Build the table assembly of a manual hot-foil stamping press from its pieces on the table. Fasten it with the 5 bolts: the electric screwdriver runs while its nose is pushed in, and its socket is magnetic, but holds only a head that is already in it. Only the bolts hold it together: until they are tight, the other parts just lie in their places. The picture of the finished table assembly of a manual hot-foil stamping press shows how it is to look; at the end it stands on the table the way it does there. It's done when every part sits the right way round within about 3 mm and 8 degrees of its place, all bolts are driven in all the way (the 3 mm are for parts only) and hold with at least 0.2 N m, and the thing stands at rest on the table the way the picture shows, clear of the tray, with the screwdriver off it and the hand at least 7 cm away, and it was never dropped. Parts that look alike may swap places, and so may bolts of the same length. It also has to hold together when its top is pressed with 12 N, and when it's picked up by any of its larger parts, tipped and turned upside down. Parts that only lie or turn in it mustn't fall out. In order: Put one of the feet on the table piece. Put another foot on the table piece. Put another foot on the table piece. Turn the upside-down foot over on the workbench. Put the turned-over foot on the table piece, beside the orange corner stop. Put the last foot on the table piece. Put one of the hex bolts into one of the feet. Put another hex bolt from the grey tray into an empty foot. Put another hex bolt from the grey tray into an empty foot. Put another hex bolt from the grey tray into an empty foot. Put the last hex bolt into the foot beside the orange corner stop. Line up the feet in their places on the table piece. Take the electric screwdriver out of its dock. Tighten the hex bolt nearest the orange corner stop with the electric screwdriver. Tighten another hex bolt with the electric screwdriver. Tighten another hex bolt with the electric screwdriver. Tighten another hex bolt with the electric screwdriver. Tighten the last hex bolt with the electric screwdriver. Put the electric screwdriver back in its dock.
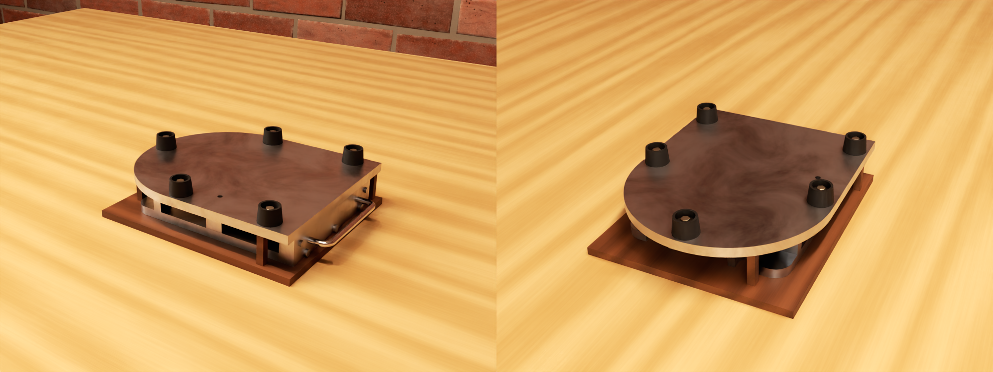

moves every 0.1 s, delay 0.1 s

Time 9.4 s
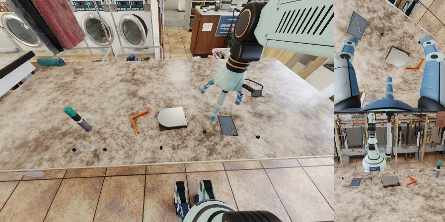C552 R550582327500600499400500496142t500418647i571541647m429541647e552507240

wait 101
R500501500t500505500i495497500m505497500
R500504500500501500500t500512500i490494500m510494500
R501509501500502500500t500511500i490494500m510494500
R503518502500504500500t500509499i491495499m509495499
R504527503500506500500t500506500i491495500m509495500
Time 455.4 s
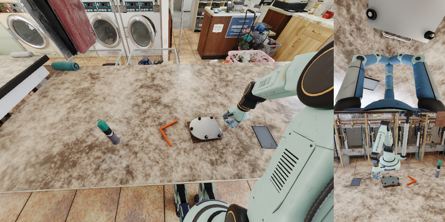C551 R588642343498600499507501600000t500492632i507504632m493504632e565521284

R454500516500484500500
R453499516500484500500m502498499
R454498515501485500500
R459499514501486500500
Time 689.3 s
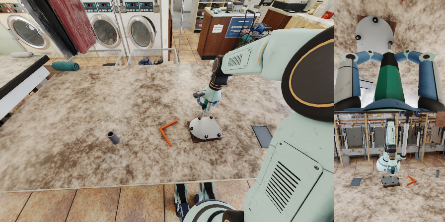C551 R554620355496600499523502597029t500477631i519509631m481512631e553517279

hold
hold
hold
hold
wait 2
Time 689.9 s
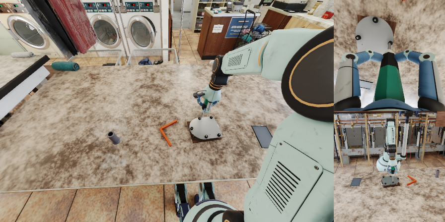C551 R554620355496600499523502597029t500477631i519509631m481512631e553517279

hold
hold
hold
hold
hold
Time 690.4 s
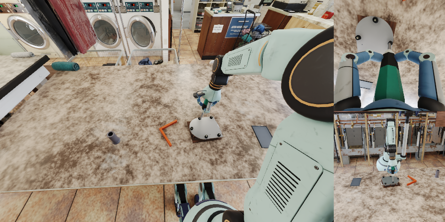C551 R554620355496600499523502597029t500477631i519509631m481512631e553517279

hold
hold
hold
hold
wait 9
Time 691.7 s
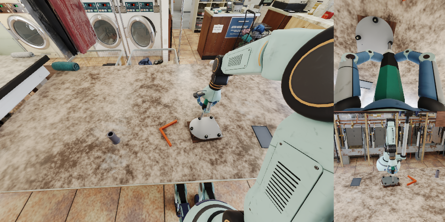C551 R554620355496600499523502597029t500477631i519509631m481512631e553517279

R499518501
R499517500
R499517499
hold
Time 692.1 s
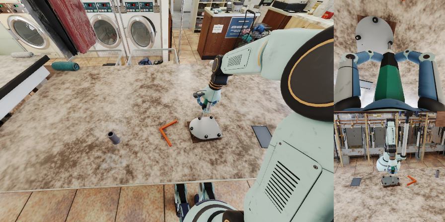C551 R554620355496600499523502597029t500477631i519509631m481512631e553517279

R500518499
hold
R500518500
hold
R499518500
hold
